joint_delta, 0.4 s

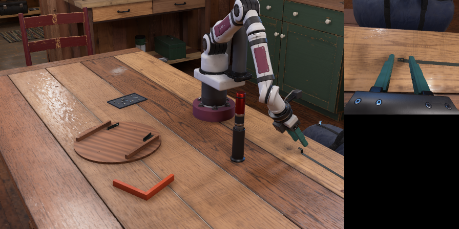R joints -77 49 98 32 61 26, -53 418 808, -60 2 -80, 4 100 0, 34. Camera 964 1347 1509, -45 -79 -41, -86 50 -2

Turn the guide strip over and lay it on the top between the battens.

R499516494506494490500
